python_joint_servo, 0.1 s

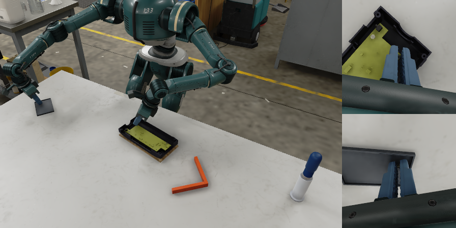R joints 76 27 -84 37 -92 93 22, 568 -307 17, -25 6 -97, -22 -98 0, 6. L joints 48 59 -55 103 -95 67 145, 475 221 55, 18 -46 -87, -94 -35 -2, 6. Torso joints 328. Base. Camera 1178 812 854, -66 -39 -64, -51 86 0
right.servo_j([1.319, 0.468, -1.458, 0.650, -1.606, 1.631, 0.389])
right.gripper.move(0.006)
left.servo_j([0.835, 1.021, -0.966, 1.799, -1.658, 1.164, 2.527])
left.gripper.move(0.006)
torso.move(0.328)
base.move(0.000, 0.000, 0.000)

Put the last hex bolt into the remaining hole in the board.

right.servo_j([1.317, 0.467, -1.459, 0.648, -1.605, 1.630, 0.386])
right.gripper.move(0.000)
left.servo_j([0.822, 1.016, -0.948, 1.798, -1.664, 1.174, 2.527])
left.gripper.move(0.000)
